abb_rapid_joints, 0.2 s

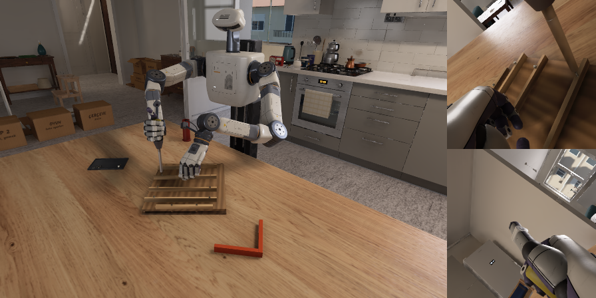R joints 85 2 -118 55 -77 -45 -96, 704 174 251, 2 98 21, 96 -8 26, 0, tips 68 94 80, 21 44 85, 5 41 81, -11 39 79, -29 45 76. L joints 43 29 -35 88 25 -80 34, 665 232 42, 0 0 -100, -100 -9 0, 4, tips 17 -33 106, 18 -61 108, 6 -43 74, -10 -40 66, -22 -39 59. Torso joints 606. Base. Camera 1277 815 564, -74 -52 -43, -58 81 1
T_ROB_R: MoveAbsJ [84.6,2.2,-117.7,55.3,-76.6,-45.0,-96.2], vmax, fine, tool0;
T_ROB_R: g_MoveTo 0.0;
T_ROB_R: Set_thumb [67.9,93.5,79.6];
T_ROB_R: Set_index [21.5,44.4,84.6];
T_ROB_R: Set_middle [4.8,41.2,81.4];
T_ROB_R: Set_ring [-10.9,39.5,78.6];
T_ROB_R: Set_little [-28.7,45.2,75.6];
T_ROB_L: MoveAbsJ [43.5,29.2,-34.5,88.3,25.4,-79.7,34.0], vmax, fine, tool0;
T_ROB_L: g_MoveTo 4.0;
T_ROB_L: Set_thumb [17.3,-33.1,106.0];
T_ROB_L: Set_index [18.1,-60.9,107.6];
T_ROB_L: Set_middle [6.5,-43.2,74.1];
T_ROB_L: Set_ring [-9.7,-40.5,65.9];
T_ROB_L: Set_little [-21.5,-39.2,59.3];
Set_torso [605.8];
Set_base [0.0,0.0,0.0];

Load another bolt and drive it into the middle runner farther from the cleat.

T_ROB_R: MoveAbsJ [84.4,2.3,-117.8,55.5,-76.8,-45.1,-96.4], vmax, fine, tool0;
T_ROB_R: Set_thumb [65.2,94.7,80.8];
T_ROB_R: Set_index [21.5,43.1,80.3];
T_ROB_R: Set_middle [4.8,41.3,75.4];
T_ROB_R: Set_ring [-11.0,39.7,72.8];
T_ROB_R: Set_little [-28.8,45.2,74.0];
T_ROB_L: MoveAbsJ [43.4,29.2,-34.5,88.4,25.4,-79.7,34.0], vmax, fine, tool0;
T_ROB_L: g_MoveTo 4.2;
T_ROB_L: Set_thumb [17.3,-33.2,106.0];
T_ROB_L: Set_index [18.1,-61.5,107.5];
T_ROB_L: Set_middle [6.4,-43.1,74.0];
T_ROB_L: Set_ring [-9.7,-40.4,65.5];
T_ROB_L: Set_little [-21.4,-39.2,59.3];
Set_base [0.0,-0.3,0.0];
